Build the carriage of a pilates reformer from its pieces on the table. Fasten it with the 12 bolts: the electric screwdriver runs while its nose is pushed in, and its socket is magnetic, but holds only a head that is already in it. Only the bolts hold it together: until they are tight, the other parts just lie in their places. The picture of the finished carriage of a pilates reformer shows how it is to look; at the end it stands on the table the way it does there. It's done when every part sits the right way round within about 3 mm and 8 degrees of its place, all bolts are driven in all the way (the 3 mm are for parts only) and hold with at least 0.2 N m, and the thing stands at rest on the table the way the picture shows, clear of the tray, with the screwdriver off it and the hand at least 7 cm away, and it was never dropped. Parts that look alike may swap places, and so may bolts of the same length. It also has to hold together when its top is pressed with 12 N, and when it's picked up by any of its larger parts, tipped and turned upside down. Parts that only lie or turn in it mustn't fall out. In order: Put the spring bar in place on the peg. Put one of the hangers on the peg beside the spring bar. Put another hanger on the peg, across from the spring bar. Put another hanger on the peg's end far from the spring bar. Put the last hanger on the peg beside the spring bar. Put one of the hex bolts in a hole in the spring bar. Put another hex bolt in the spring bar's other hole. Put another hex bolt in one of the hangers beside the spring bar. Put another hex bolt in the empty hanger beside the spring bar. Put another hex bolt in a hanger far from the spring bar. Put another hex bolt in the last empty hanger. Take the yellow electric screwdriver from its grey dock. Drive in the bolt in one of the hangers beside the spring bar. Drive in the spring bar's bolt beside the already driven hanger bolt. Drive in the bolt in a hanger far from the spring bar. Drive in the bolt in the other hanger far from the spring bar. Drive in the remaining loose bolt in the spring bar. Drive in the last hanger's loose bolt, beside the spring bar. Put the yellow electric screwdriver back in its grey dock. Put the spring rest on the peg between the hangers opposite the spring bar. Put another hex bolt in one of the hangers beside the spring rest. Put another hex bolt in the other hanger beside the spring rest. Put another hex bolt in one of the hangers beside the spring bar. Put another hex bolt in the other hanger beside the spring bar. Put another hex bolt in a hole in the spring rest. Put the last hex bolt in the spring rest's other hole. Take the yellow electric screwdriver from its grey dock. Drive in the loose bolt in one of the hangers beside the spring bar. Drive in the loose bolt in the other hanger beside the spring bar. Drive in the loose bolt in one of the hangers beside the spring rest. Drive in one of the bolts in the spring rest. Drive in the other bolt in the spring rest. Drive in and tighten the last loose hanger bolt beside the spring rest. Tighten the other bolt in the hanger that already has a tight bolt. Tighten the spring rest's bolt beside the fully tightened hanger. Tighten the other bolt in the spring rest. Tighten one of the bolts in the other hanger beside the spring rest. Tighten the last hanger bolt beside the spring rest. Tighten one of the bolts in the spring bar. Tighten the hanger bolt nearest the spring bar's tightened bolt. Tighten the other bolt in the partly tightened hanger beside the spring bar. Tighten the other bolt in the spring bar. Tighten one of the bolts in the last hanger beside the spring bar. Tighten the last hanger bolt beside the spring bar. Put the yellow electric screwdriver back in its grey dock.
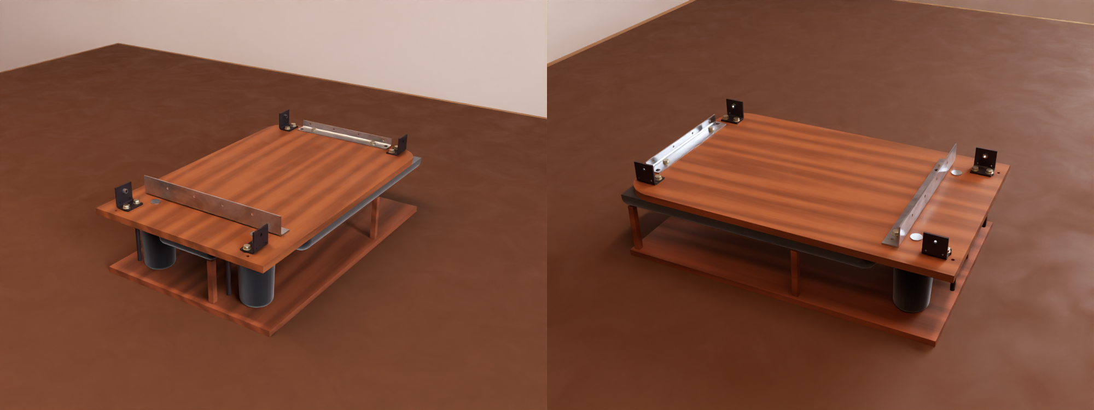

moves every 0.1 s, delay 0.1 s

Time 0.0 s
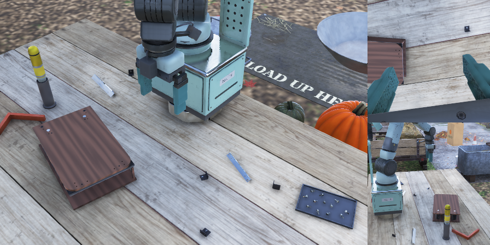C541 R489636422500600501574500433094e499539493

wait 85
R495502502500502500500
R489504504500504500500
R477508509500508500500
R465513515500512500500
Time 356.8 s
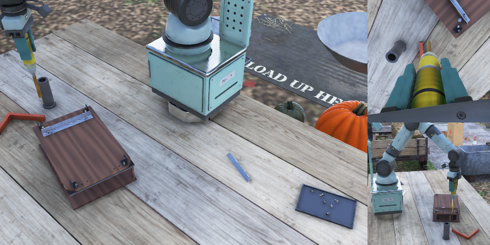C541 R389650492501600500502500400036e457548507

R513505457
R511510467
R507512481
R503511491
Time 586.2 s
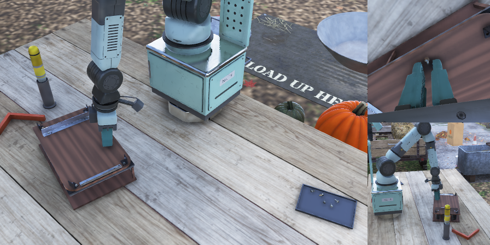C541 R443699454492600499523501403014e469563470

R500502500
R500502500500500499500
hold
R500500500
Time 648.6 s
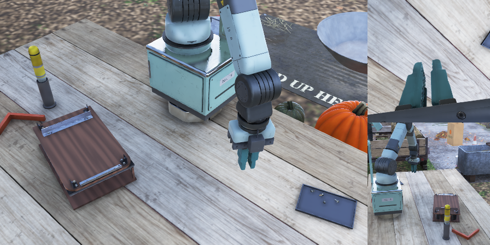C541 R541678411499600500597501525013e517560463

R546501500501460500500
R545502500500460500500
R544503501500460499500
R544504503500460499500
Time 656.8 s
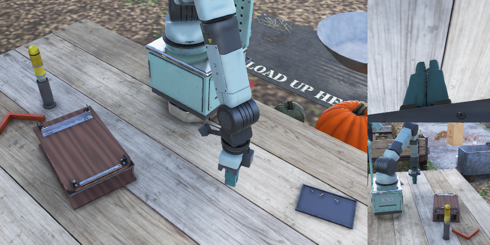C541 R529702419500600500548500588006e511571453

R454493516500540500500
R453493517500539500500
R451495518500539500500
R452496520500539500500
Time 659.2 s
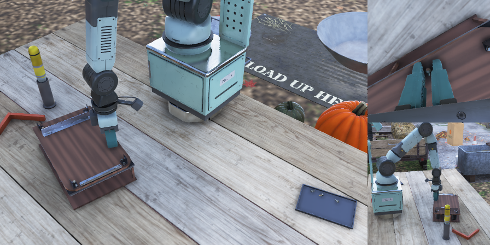C541 R447701455500600500523500403014e465564470

R493498498
R491497498
R492496498
R494497499
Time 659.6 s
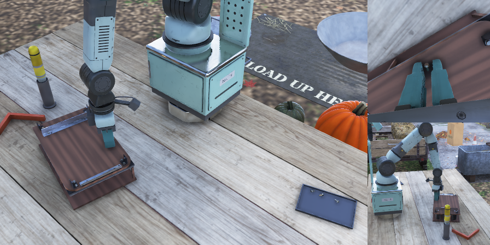C541 R445701455501600500523500403014e465564471

hold
hold
hold
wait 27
R500500500500500501500
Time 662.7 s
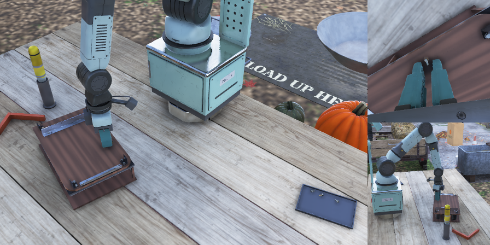C541 R444700454501600500523500403014e465564471

R500500500499500504500
R501499500498500508500
R501499500497500514500
R501499500495499520500
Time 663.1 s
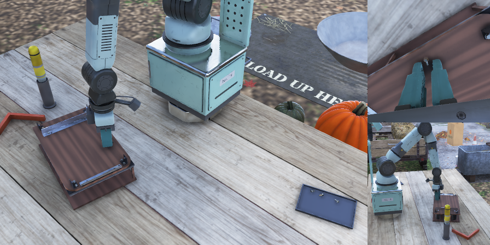C541 R444700454493600498523500403014e467563470

R502498500494499524500
R502497501494500526500
R502498501494500526500e543517471
R502498501494500527500
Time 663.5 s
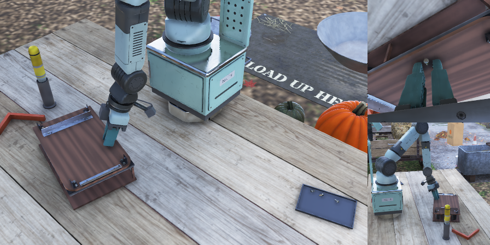C541 R444699454460591490524500403014e481564462

R501497501494500527500
R502497500494499527500
R502498500493500527500
R502498501493500526500
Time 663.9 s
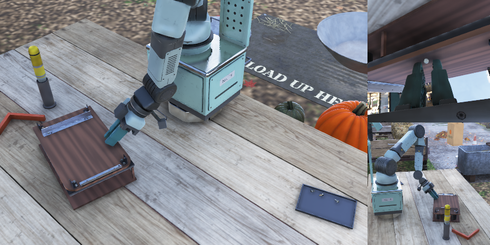C541 R445698454430569483524500403014e500576450

R502499500494500523500
R502499500495500520500
R502500500496500518500
R502500501497500515500
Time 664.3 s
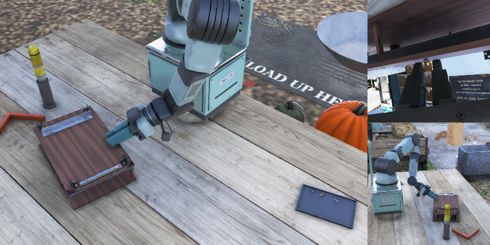C541 R445697455412542478524500403014e517596441

R501501501497500512500
R500502500497500510500
R500501500498500507500
R500500500499500504500
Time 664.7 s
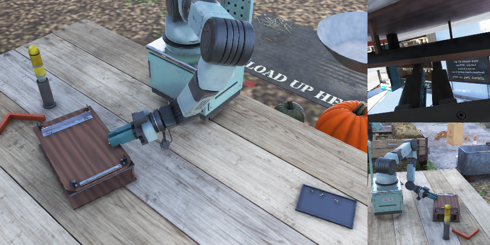C541 R446697455406527476524500403014e525609440

hold
hold
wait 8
R501501500
R501501500500500500486
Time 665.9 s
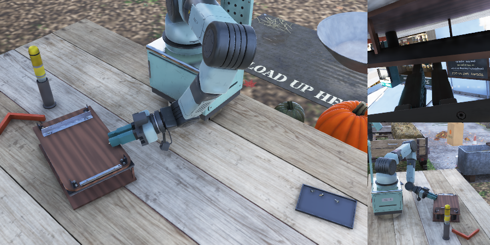C541 R446697455406524476524500403014e526611440

hold
hold
hold
hold
R500498501500500498500
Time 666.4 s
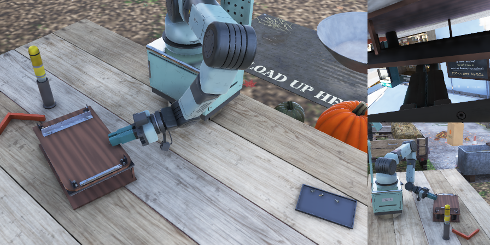C541 R446697455406524476524500403006e526611440

R499497501501500494500
R498495500503500488500
R498495499505500481500
R498495499507500473500
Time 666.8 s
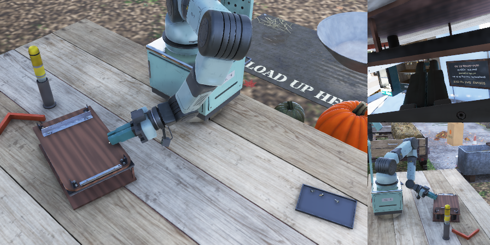C541 R445696455409536477524500403006e523605440

R498497500508500469500
R498498500508500468500
R497497501508500468500
R496496502507501469500
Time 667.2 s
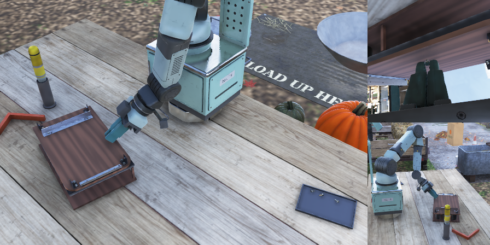C541 R445695455433572483524500403006e504577449

R493494506506502470500
R487492514504504475500
R480490523502507480500
R475491532500510484500
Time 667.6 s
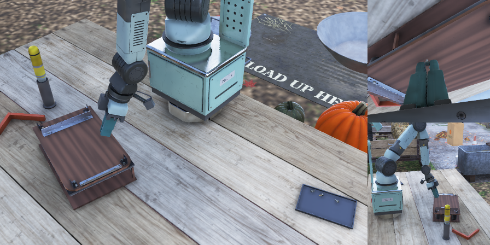C541 R441693459464593491520499402006e483560466

R471492537500512486500
R470493540500513487500
R469495541500513488500
R468498541501513489500
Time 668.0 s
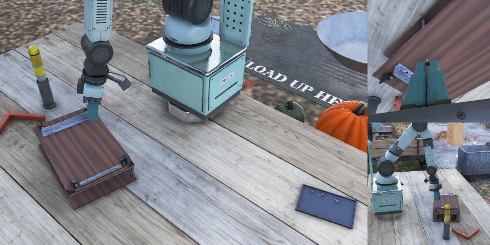C541 R430689474482598496503496400006e465554484

R468501540502512489500
R471504537502511490500
R475506533501510491500
R483506524501506494500
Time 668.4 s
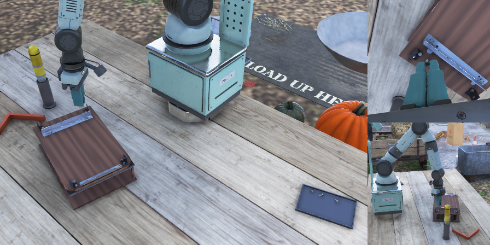C541 R417690490497600499486499401006e452555497

R489503516501503497500
R495501508
R498500502
hold
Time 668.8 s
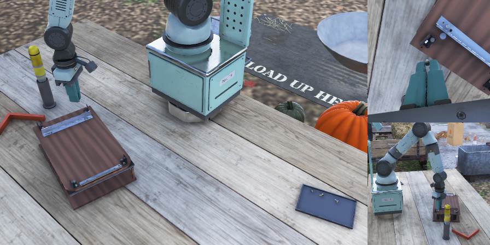C541 R413691495501600500482500402006e447558501

hold
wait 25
R500501500
R502504500
R504508499
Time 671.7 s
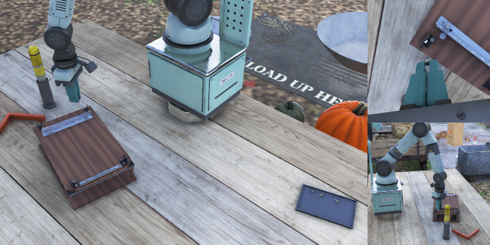C541 R413691495501600500482500402006e447558501

R506513499
R506516499
R506513499
R505509499
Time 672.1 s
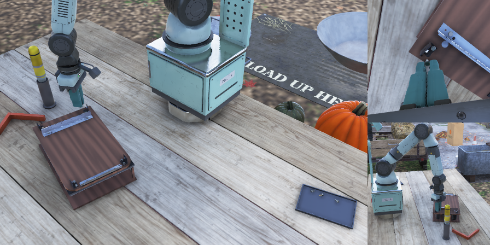C541 R416697495501600500482500402006e444561500

R503505500
R501503500
hold
R500501500
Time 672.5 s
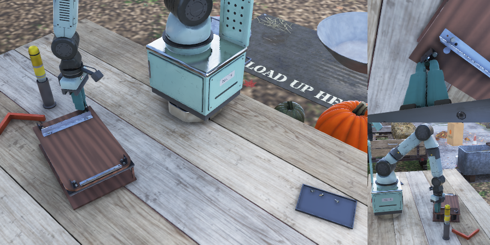C541 R417699495501600500482500402006e442562500

R500502500
hold
R500501500
R500501500
hold
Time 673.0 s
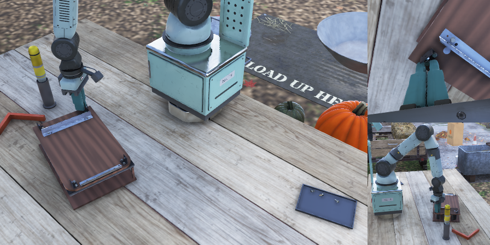C541 R417699495501600500482500402006e442563500

hold
hold
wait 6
R500500500500499500500
R499500499500497500500
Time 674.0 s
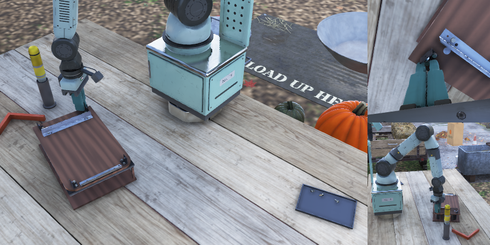C541 R417699495501600500482500402006e442563500

R499500499500495500500
R499500499500495500500
R499501499500497500500
R499502499
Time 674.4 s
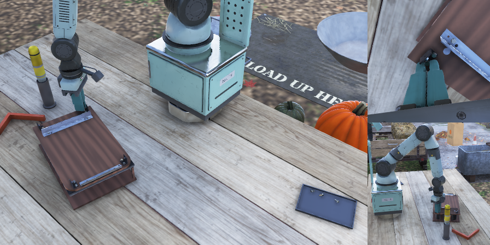C541 R416699494501600500488500401006e442563500

R500502500
hold
R500501500
hold
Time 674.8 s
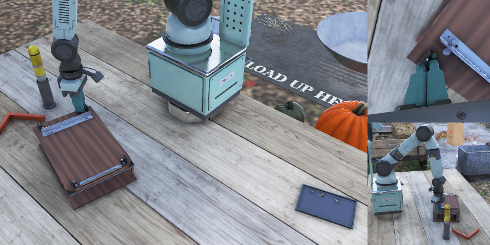C541 R416700494501600500488500401006e441563500

hold
R500501500
hold
hold
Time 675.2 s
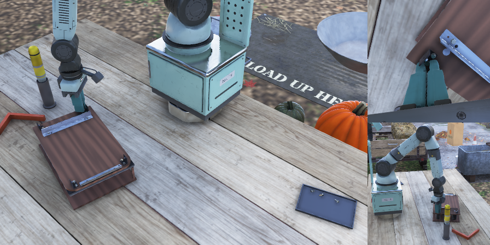C541 R416700494501600500488500401006e441564500

hold
hold
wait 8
R500501501500500500514
R500501501500500500510
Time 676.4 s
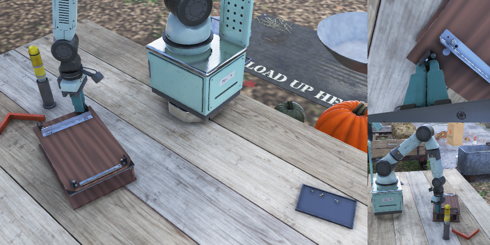C541 R416700494501600500488500401006e441564500

hold
hold
hold
R499498499
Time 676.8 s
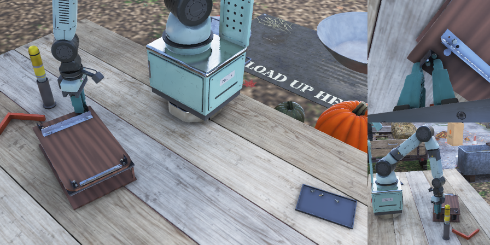C541 R416701494501600500488500401016e441564500

R498496500
R496493500
R493490501
R493489500
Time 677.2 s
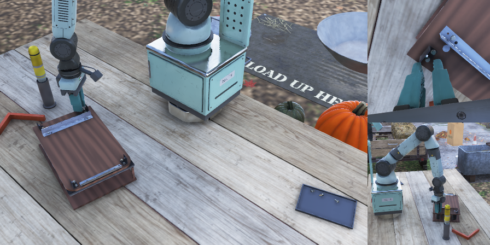C541 R415699494501600500488500401016e442563500

R494491501
R497495500
hold
R500500500
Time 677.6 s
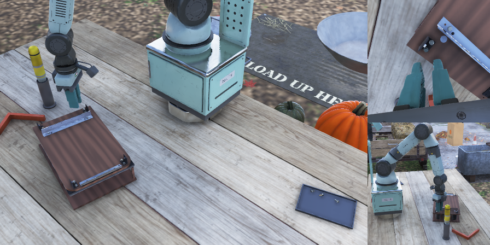C541 R413695494501600500488500401016e443561501

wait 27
R500498499
R501495497
R506492489500499500500
R513492480500498500500
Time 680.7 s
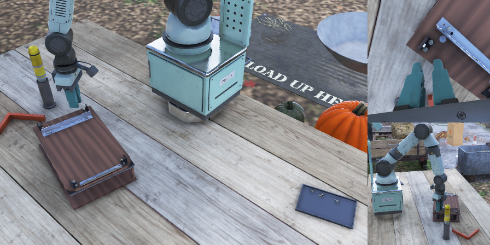C541 R413695494501600500488500401016e444560501

R522493469500497500500
R528495461500497500496
R533496457500496500500
R536497457500496500500
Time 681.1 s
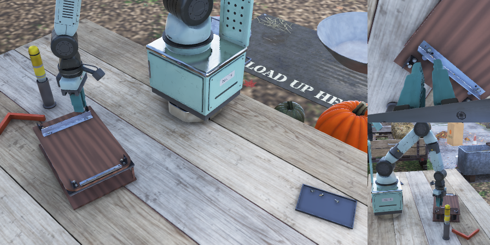C541 R421692483501600500491500400016e451558493

R537497459500496500500
R538496461500497499500
R541496463500497499500
R542497465500496500500
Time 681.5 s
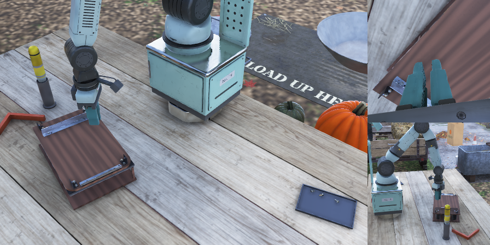C541 R436690466501600501497501400012e463556482

R544498466500496500500
R543499467500496500500
R545500467499496500500
R546501469499496500500
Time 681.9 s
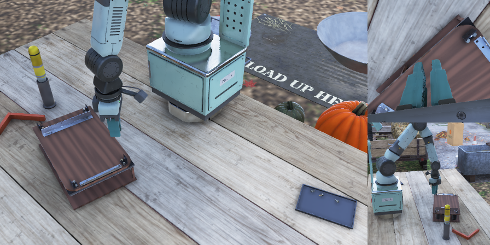C541 R454689452500600501502501400012e477555474

R547502470500496500500
R546503472500497500500
R547505472500497499500
R546506473500496499500
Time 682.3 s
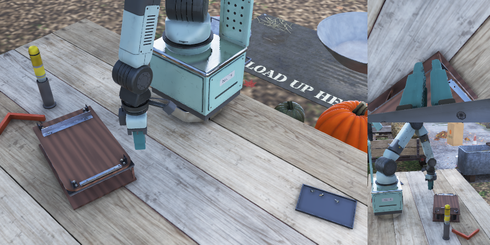C541 R472690440500600501507501400012e491557467

R547507475500496500500
R548507476499496500500
R548507478500497500500
R548507478500497500500
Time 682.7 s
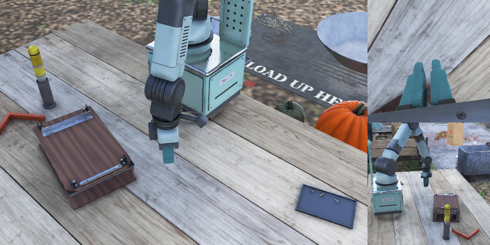C541 R492693429500600501513501401012e506560462

R551509479500496500500
R552510481500496499500
R553510483499496499500
R553509485499496500500
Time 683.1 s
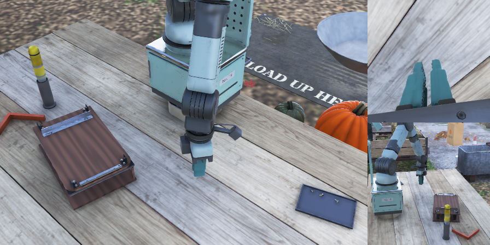C541 R512696421500600501517501402012e520566459

R552509487500496500500
R550508489500497500500
R551509492500497500500
R555510493500496500500
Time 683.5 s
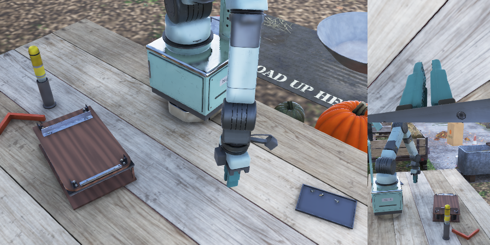C541 R533700416500600501522501403012e534572459

R553510495500496499500
R554510499499496499500
R553511501499497500500
R555512502500496500500
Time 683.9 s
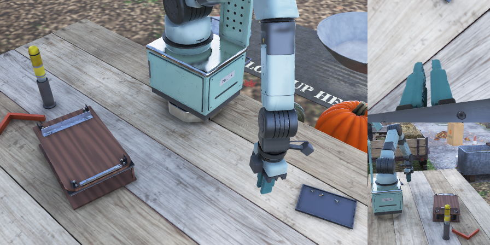C541 R555704414500600501528501404012e547579461

R554511502500496500500
R555511504500496499500
R550512507500497499500
R543512508500497500500
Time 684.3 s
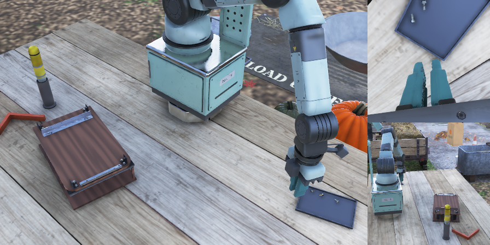C541 R578709415500600501533501406012e560588465

R533511508
R520509504499498500500
R508505501
R503502501
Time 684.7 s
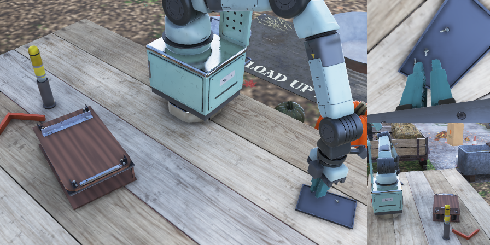C541 R591713418499600501536501407012e567595468

hold
hold
hold
hold
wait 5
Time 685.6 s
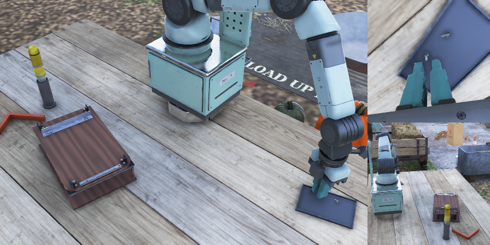C541 R592714418500600500536500407012e568596468

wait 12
R500501500
R501504500500499500500
R502507501500498500500
R502510501500498500500
R502510501
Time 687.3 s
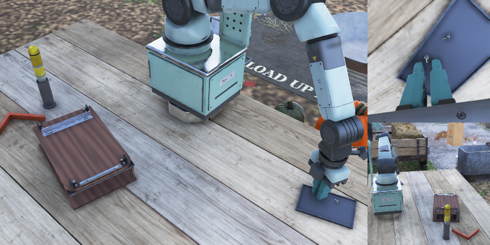C541 R593716418500600501538501407012e568597468

R501508500500499500500
R501505500500499499488
hold
R500501500500500500500
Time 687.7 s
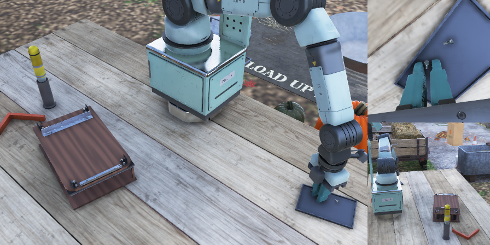C541 R593719418500600501539500408010e568599467

hold
hold
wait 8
R500497500
R499493500
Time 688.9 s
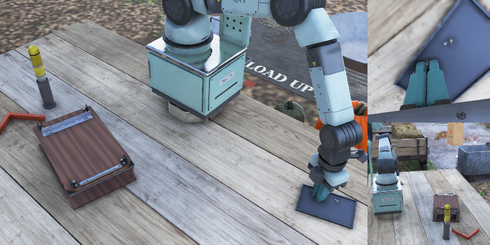C541 R593719418500600501539501408006e568599467

R493488498
R486484495
R473483490
R462483486500501500500
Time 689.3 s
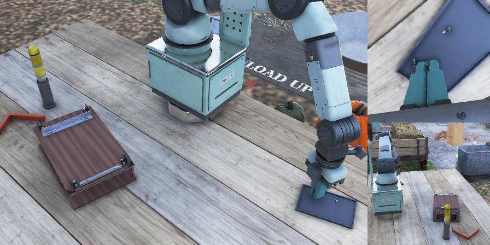C541 R590714417500600500539500408006e566595467

R453486484
R449487485
R448488487
R447487489
